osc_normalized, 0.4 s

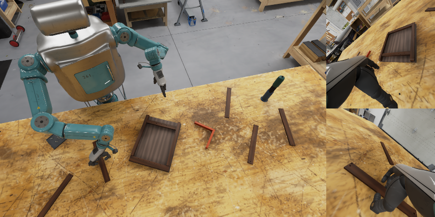R 552 -196 8, 14 -1 -99, -7 -100 0, 23, tips 17 21 106, 17 73 108, 6 43 74. L 387 302 153, -10 0 -100, -100 0 10, 72, tips 15 12 123, 15 -105 124, 6 -43 75. Base. Camera 973 -25 961, -47 28 -84, 54 84 -3

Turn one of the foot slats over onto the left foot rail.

[0.006, -0.012, -0.006, 0.000, 0.000, 0.000, 0.52, 0.000, 0.000, 0.000, 0.000, 0.000, 0.000, 0.000, 0.000, 0.000, 0.000, 0.000, 0.000, 0.000, 0.000, 0.000, -0.50, 0.000, 0.000, 0.000, 0.000, 0.000, 0.000, 0.000, 0.000, 0.000, 0.000, 0.000, 0.000]
